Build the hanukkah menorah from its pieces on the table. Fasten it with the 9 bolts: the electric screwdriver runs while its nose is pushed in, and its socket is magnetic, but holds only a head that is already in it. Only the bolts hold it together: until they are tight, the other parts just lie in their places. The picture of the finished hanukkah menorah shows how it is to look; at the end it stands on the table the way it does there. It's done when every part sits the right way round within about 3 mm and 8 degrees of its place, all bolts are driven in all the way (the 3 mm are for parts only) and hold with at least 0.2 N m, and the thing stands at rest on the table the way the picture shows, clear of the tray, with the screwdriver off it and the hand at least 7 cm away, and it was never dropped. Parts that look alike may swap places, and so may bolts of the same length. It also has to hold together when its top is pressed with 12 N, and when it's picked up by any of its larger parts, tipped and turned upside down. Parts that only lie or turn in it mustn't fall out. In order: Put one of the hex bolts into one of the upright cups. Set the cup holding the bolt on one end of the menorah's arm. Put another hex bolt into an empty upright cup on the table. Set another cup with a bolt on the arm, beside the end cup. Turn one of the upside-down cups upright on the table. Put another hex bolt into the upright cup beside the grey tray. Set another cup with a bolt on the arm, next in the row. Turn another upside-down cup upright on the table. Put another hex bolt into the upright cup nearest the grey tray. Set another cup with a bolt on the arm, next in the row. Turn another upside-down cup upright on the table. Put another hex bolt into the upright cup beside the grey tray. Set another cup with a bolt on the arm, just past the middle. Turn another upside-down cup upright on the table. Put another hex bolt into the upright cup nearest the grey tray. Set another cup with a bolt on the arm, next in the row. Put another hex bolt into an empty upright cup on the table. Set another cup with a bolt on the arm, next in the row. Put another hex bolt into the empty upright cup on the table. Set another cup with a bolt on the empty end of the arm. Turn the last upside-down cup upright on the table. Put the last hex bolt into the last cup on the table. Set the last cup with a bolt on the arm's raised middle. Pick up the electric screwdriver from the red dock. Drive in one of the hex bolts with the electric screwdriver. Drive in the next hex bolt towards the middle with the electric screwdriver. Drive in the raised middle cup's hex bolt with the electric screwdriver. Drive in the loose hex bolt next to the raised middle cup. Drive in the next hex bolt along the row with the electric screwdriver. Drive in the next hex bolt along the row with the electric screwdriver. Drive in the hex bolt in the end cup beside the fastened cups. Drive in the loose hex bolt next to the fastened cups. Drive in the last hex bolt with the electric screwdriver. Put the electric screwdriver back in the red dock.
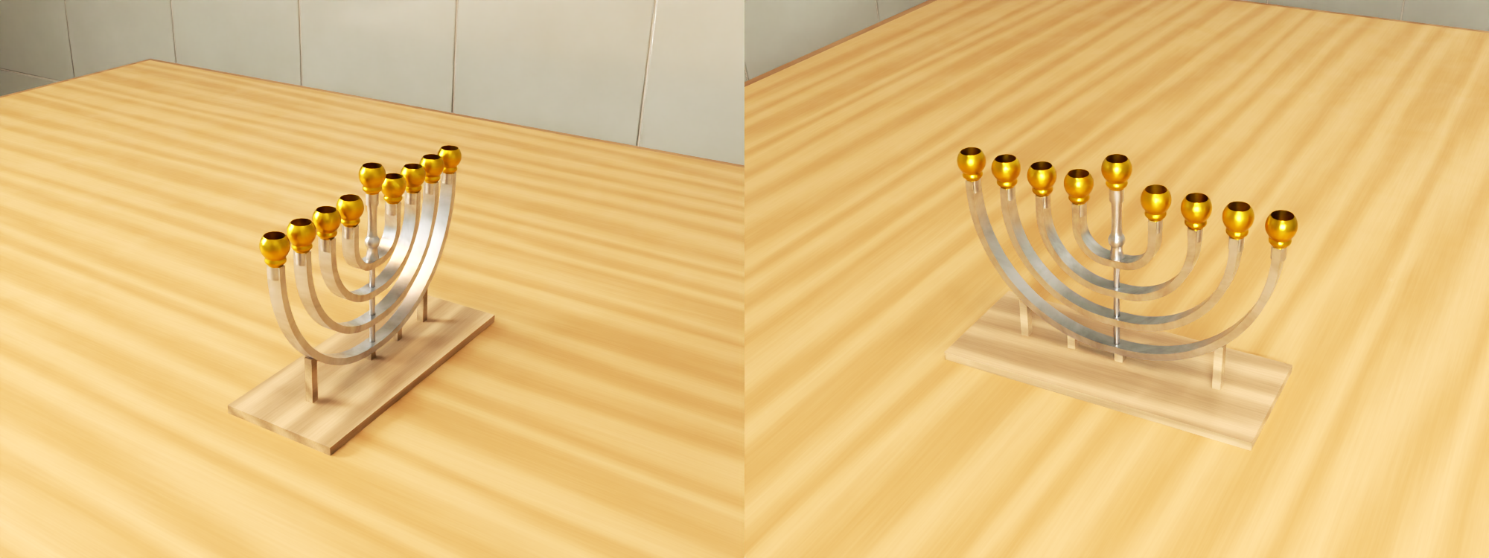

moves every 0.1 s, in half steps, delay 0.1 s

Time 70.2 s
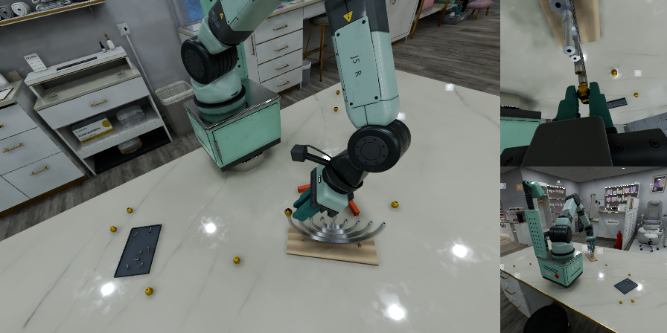C543 R508610324449585511479500402017e521495365

R500502502
R500502502500500500514
hold
hold
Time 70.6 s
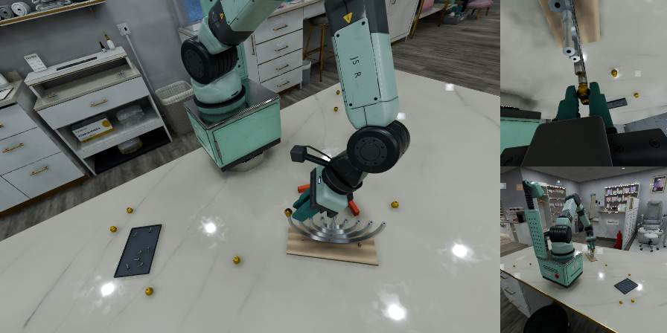C543 R508610324449585511479500402017e521495364

hold
hold
hold
hold
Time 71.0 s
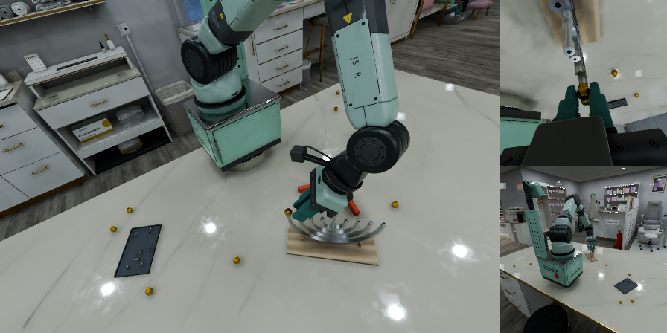C543 R508610324449585511479500402024e521495364

hold
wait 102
R502496500
R504484498
R504468496500502498500
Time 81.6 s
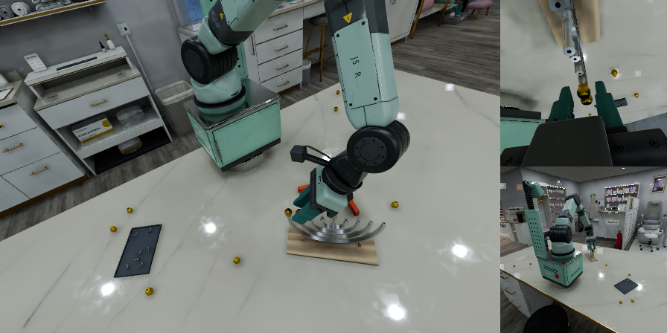C543 R508610324449585511479500402031e521495365

R496448496498508494500
R478448494497516488500
R449478490494528479500
R423508484490540471503
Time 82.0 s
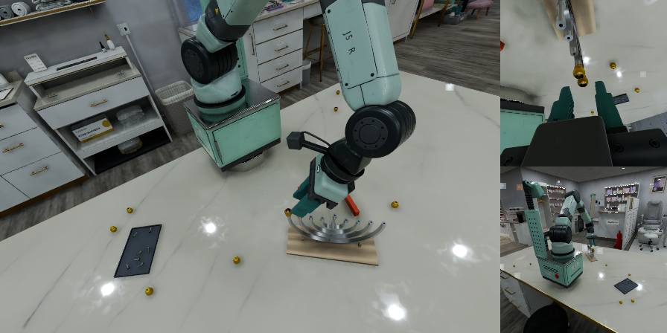C543 R507601323454588513473500404031e515488366

R411524481486546469500
R409526481484546473500
R411528481484546477495
R411530479485548481500
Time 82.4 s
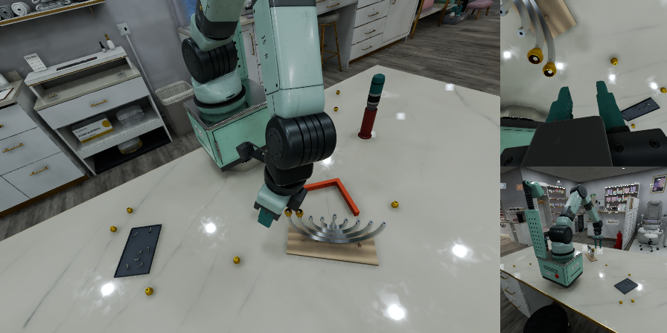C543 R490604320477596515445500417034e498482359

R410530475485550485500
R406530475487550489500
R405530477487550491500
R403532477488550493500
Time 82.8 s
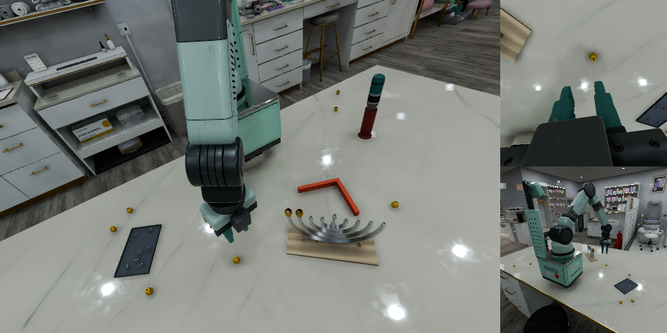C543 R470611315493599509419500442029e482482351

R401532477488550495500
R403530477486550495500
R405532479486550497500
R405532477486550499500
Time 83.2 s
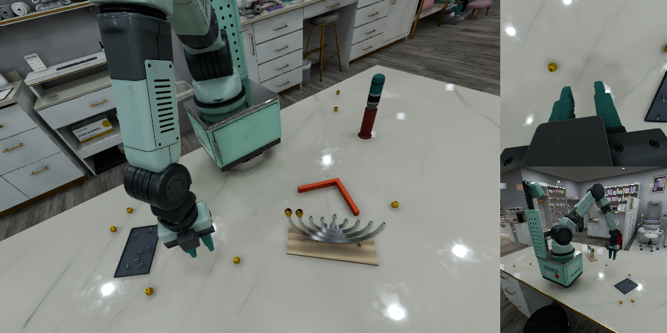C543 R450618310500600501403501475029e465487345

R404532475488550499500
R408530473488550501500e445532482
R414530476490546503500
R421530480490542503500
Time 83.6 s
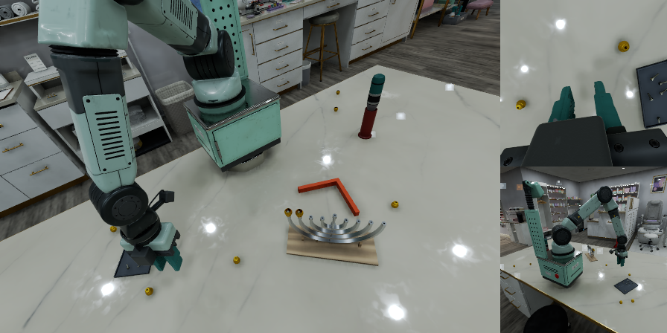C543 R430624305500600492401500512029e451493341

R437528485492532501500
R453528488494524502500
R477522492498514502500
R488516497
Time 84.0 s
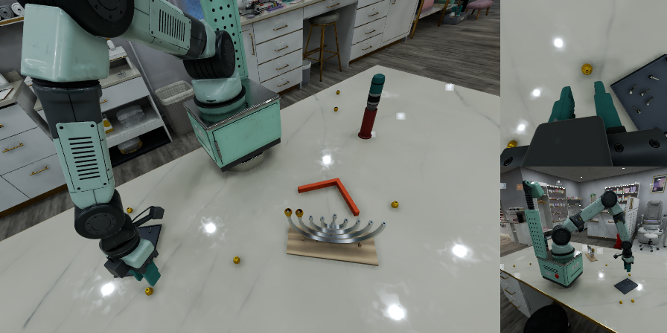C543 R416630301496599488407501536029e443500338

R496508500500502500500
R498502500
hold
hold
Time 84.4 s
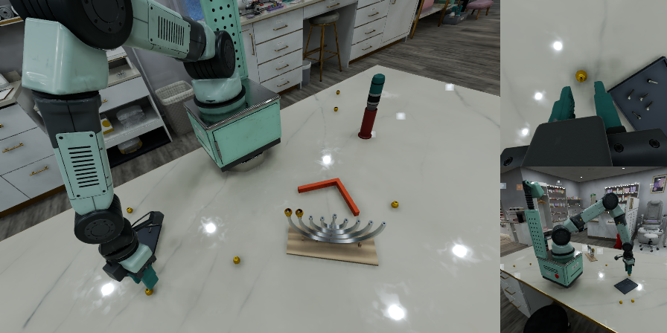C543 R415633301495599488408500540029e442502337

hold
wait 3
R500504500
R500512498
R500520496
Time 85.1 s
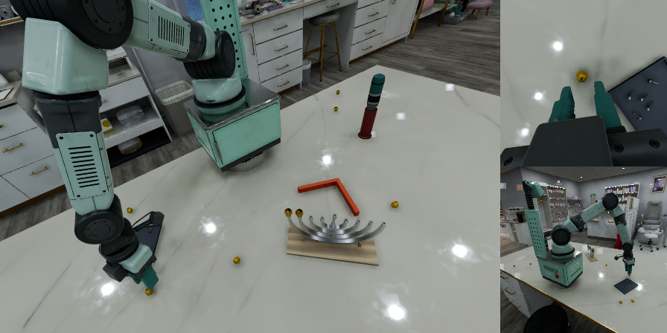C543 R415633301495599488408500539029e442502337

R500524494
R498524496
R498522498
R498518498
